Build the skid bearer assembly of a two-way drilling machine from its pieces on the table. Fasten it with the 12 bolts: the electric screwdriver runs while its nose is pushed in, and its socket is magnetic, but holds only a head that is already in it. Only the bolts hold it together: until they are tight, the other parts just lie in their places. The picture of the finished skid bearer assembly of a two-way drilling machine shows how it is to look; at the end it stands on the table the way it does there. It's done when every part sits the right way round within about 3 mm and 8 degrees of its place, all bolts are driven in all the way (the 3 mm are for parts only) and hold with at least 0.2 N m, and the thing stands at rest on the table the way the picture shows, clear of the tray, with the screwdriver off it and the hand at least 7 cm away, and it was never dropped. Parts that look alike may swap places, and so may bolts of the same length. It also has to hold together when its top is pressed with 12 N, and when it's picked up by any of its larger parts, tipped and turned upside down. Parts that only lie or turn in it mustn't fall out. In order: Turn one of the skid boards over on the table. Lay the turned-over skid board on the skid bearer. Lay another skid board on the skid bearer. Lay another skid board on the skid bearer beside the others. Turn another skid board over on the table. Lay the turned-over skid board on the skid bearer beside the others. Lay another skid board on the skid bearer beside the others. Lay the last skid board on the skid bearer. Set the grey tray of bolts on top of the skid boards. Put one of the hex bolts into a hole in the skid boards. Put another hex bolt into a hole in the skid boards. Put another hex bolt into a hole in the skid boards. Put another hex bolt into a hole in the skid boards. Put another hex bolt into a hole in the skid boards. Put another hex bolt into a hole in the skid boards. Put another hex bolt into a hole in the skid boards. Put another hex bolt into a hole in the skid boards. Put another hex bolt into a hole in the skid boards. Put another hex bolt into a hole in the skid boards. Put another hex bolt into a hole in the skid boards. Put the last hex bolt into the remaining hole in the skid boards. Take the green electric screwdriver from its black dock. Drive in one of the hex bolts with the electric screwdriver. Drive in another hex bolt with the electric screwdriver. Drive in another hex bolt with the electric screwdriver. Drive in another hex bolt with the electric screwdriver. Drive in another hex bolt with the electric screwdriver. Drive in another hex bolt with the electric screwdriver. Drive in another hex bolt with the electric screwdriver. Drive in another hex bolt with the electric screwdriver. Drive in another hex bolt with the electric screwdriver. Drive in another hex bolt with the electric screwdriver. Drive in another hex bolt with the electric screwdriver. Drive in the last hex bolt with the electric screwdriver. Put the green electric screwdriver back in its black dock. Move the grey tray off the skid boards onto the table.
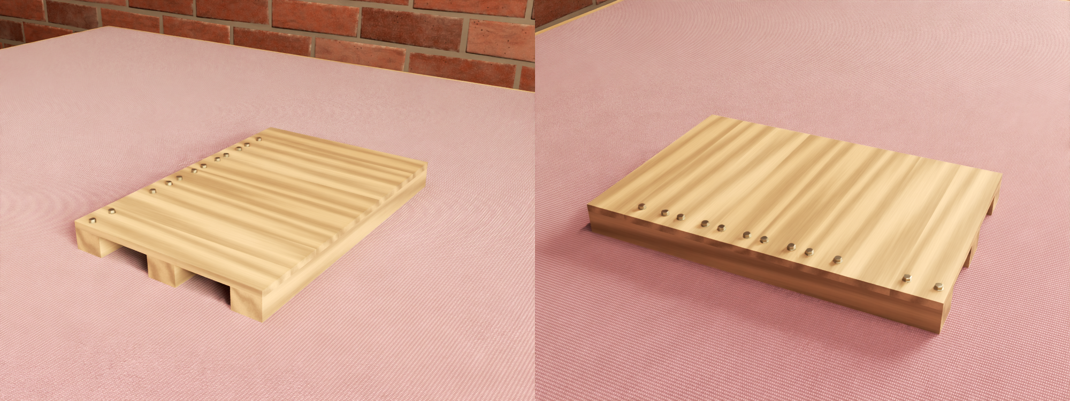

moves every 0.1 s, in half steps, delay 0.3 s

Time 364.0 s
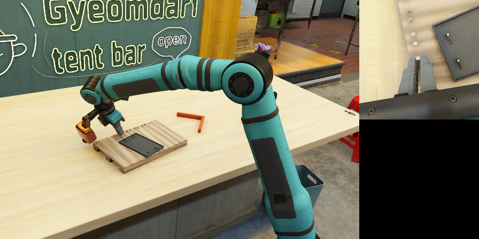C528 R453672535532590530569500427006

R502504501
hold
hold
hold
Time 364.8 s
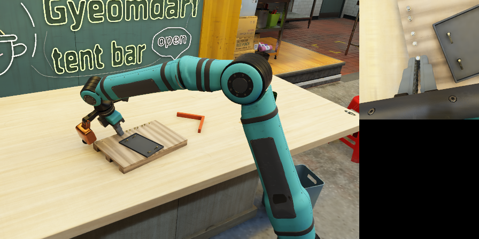C528 R453673535532590530569500427006

hold
R502498499500498500514
R502498501500498500508
hold
hold
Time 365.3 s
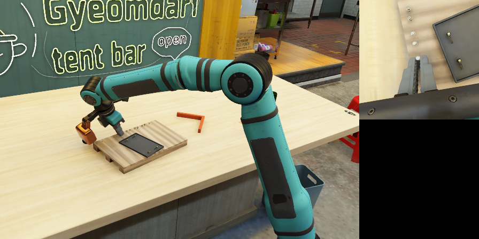C528 R453673535532590530569500427006

hold
hold
hold
hold
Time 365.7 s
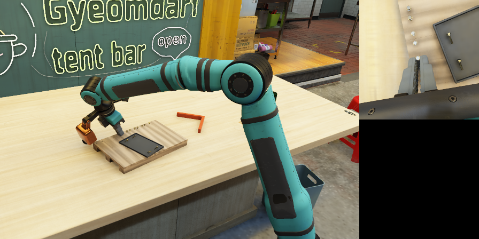C528 R453673535532590531569500428014

hold
hold
hold
hold
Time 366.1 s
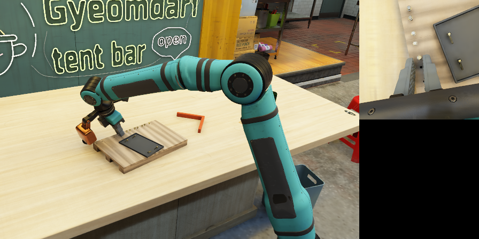C528 R453673535532590531569500428014

hold
hold
hold
hold
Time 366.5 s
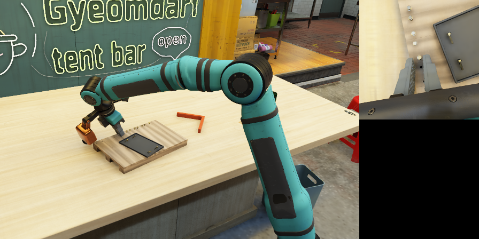C528 R453673535532590531569500428014

hold
hold
hold
hold
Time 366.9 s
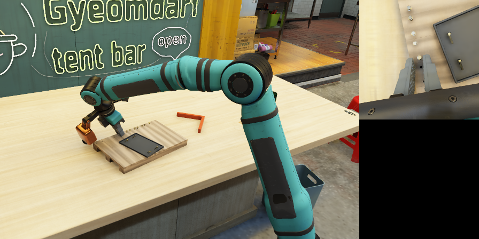C528 R453673535532590531569500428014

R502496499
R502494499
R503490497
R503480497
R505470497499502502500
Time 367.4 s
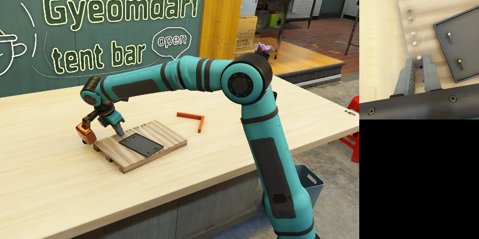C528 R453673535532590531569500428014

R507462498498510506500
R510460495495520509496
R516460488491536516500
R522464481487552521500
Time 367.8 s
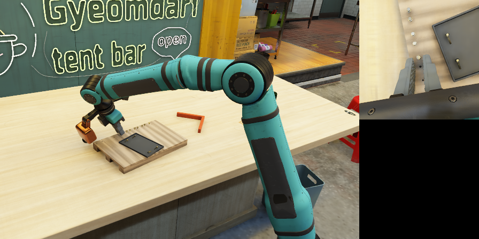C528 R453670534531590530569500428014

R528470477485566529500
R529476471485576535500
R530484469489580538500
R532488468493580539500
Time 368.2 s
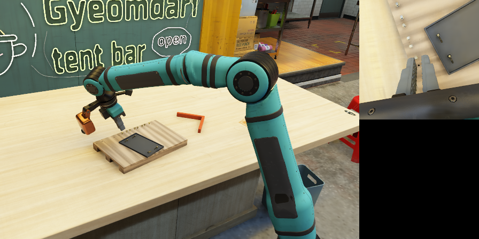C528 R456664532527595517548502412010

R530492467496580541500
R532492470500580542500
R532492470505580541500
R532490470509580540500
